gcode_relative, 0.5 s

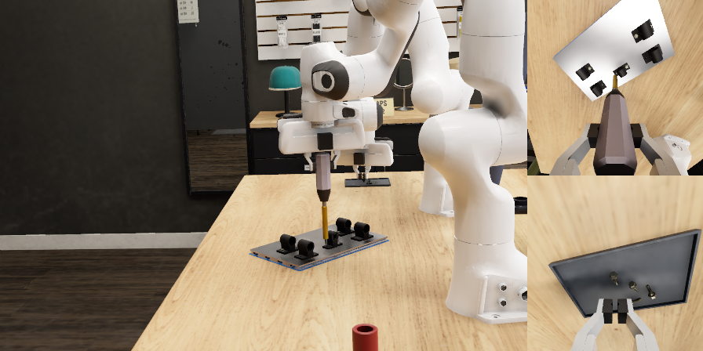R 290 -680 32, 0 0 -100, -98 21 0, 5. L 381 30 220, 0 -1 -100, -97 -24 0, 33. Camera 285 1829 600, 13 -97 -22, -99 -12 -5

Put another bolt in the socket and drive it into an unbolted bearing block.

T1 G91 G1 X0.3 Y-0.7 Z-8.8 A0.5 B-0.1 C0.5 S7.7
T2 G91 G1 X-2.8 Y-3.3 Z-4.2 A0.0 B0.0 C0.0 S22.7
